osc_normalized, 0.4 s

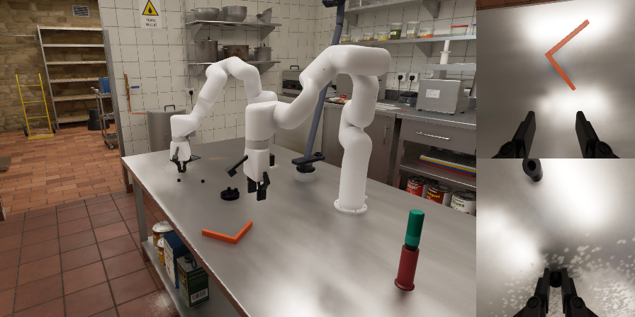R 484 -430 26, -1 1 -100, 79 -61 -1, 15. L 492 295 166, 1 -1 -100, -11 -99 1, 56. Camera 1022 1076 584, -48 -82 -31, -86 51 -2

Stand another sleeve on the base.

[0.000, 0.000, 0.000, 0.000, 0.000, 0.000, 1.00, 0.131, 0.573, 0.124, 0.003, 0.005, 0.134, -0.27]
